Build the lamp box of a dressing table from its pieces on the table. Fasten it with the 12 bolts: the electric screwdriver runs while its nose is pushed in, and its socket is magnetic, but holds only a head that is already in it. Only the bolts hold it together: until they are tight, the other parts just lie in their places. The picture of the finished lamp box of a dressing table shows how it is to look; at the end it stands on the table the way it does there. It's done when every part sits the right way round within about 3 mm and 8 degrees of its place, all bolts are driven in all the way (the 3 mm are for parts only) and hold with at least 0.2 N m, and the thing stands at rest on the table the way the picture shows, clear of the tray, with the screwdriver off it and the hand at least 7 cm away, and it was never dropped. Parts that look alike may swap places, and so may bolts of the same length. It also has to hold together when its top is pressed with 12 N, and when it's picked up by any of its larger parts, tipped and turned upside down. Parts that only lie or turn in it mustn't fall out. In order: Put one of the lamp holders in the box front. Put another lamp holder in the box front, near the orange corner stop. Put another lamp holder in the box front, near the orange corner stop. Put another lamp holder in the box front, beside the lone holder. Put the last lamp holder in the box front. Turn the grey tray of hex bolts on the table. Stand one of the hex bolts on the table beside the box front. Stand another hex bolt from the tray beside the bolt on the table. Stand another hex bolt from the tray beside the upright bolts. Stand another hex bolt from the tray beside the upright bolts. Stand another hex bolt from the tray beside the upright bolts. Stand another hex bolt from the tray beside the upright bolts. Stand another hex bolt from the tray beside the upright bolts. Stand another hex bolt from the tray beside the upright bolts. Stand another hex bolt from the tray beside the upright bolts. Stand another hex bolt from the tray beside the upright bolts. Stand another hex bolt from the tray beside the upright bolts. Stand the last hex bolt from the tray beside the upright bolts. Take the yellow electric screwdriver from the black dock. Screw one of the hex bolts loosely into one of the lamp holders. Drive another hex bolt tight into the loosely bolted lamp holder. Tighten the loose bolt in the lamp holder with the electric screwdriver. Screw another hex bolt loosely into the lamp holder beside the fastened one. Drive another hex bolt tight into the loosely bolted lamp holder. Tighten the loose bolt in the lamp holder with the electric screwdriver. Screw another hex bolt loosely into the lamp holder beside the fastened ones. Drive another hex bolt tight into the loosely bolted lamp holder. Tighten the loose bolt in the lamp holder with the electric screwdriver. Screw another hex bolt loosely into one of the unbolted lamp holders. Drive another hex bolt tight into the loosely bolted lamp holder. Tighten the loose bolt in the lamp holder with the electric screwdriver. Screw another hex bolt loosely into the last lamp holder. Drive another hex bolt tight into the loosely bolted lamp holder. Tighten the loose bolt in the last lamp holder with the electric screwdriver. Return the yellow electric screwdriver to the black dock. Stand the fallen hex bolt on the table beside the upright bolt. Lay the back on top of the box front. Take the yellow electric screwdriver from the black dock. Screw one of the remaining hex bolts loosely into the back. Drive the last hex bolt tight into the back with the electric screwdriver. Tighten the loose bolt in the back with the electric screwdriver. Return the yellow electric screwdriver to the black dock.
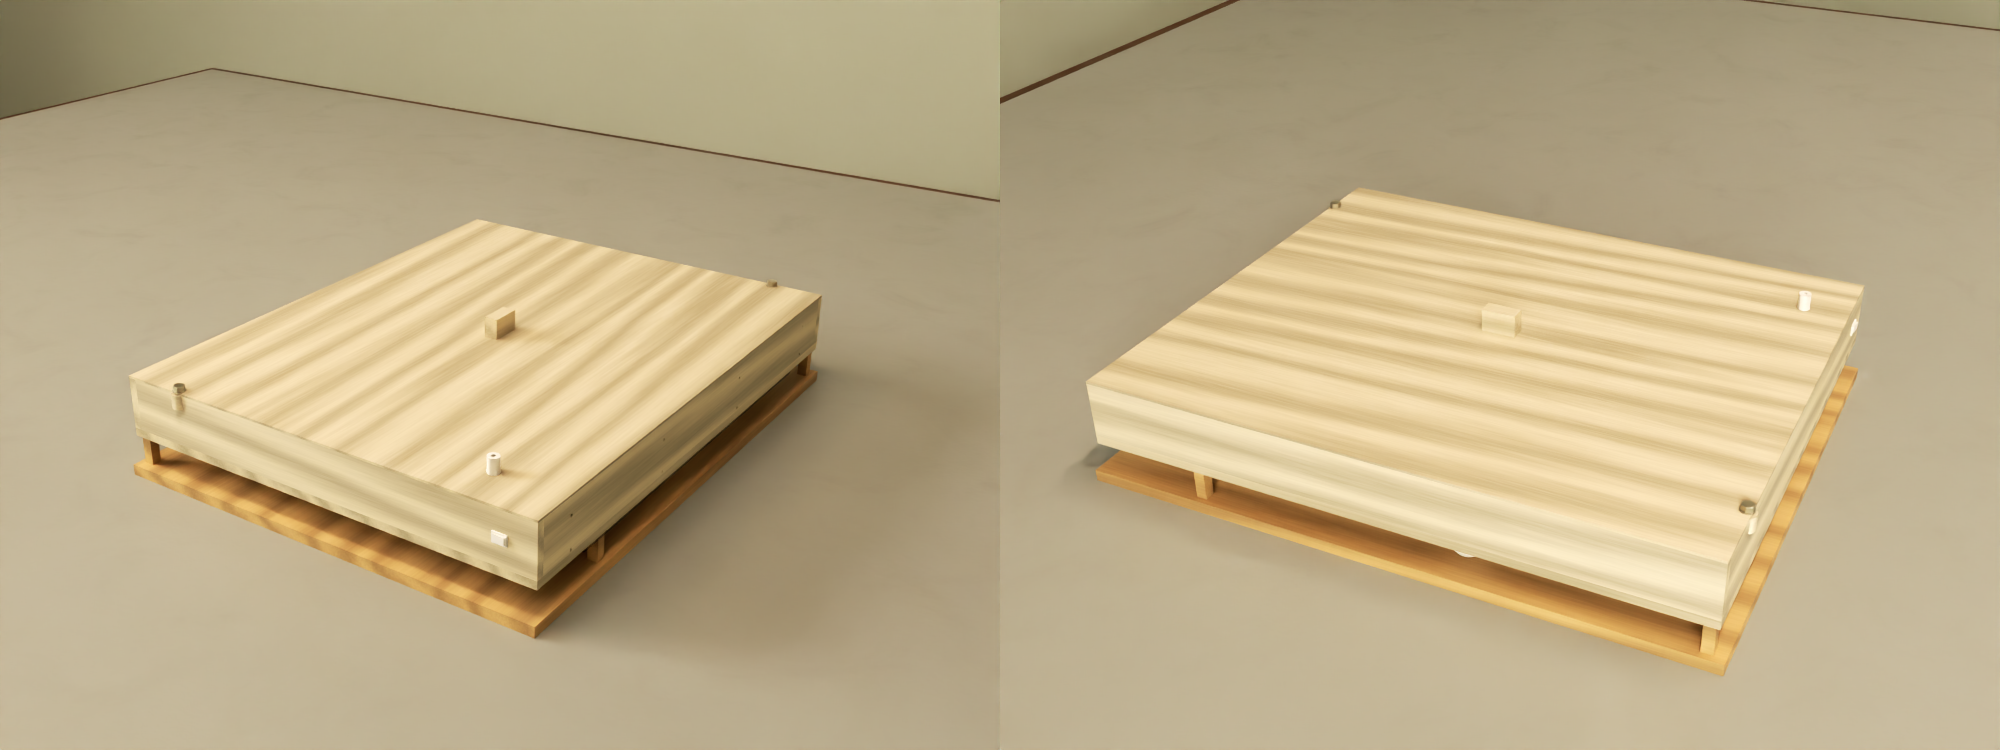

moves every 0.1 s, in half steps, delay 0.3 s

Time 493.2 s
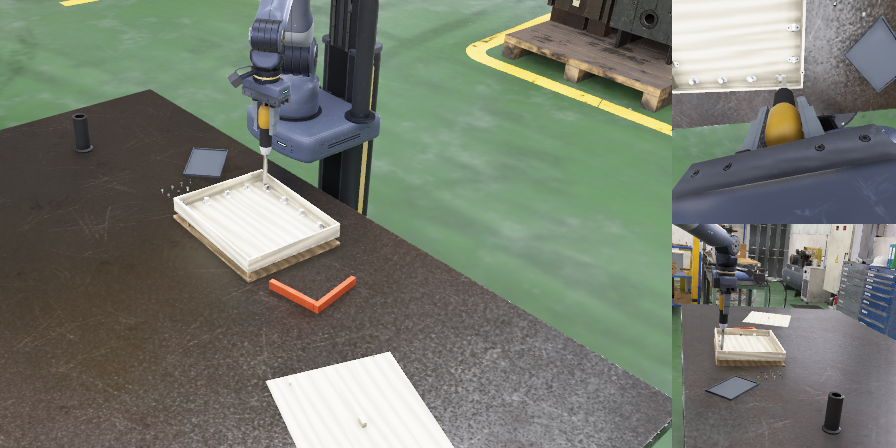C533 R470721692499600500419499559036e480624767

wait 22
R499500504
R497506503
R497506503
R500502502
hold
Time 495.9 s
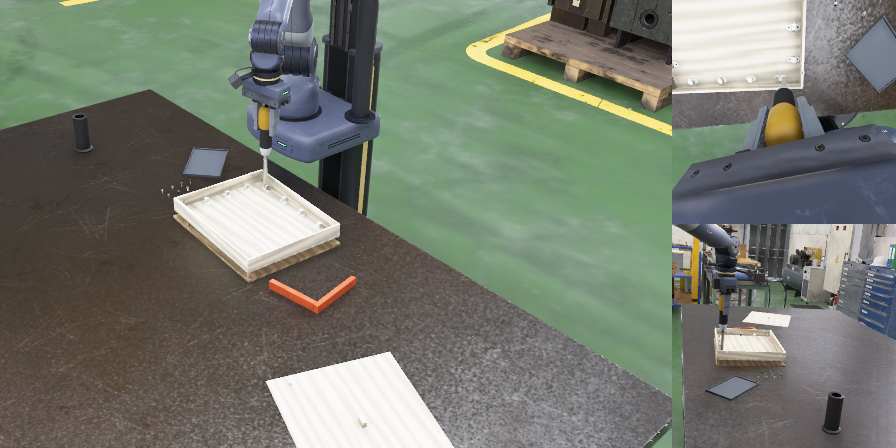C533 R470721692499600500419499559036e480624767

R500496500
hold
hold
hold
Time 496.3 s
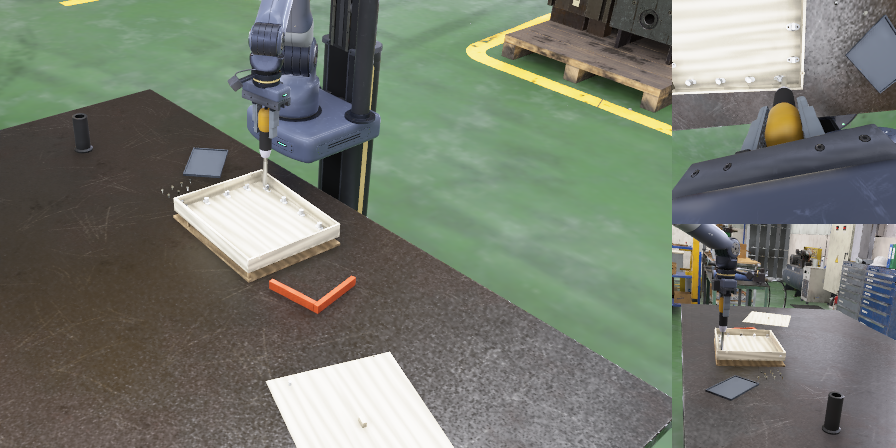C533 R470723692499600500419499559036e480624767

hold
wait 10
R500500502
R499504504
R499506504
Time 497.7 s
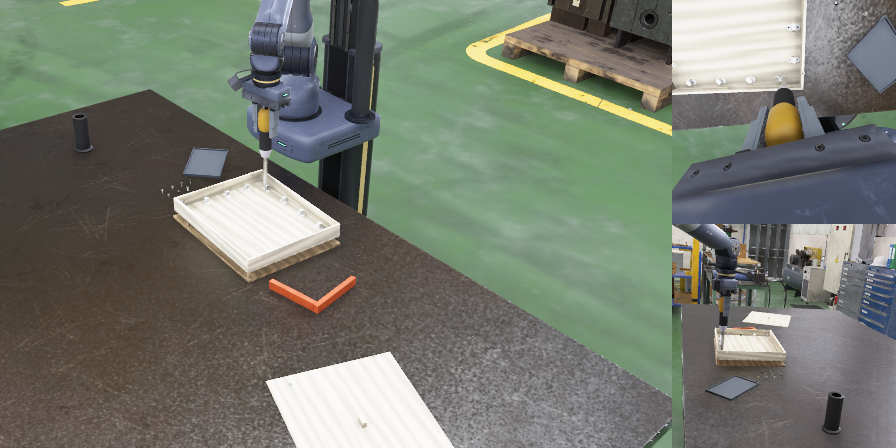C533 R470723692499600500419499559036e480624767

hold
R500502502
hold
R500504502
R500508502
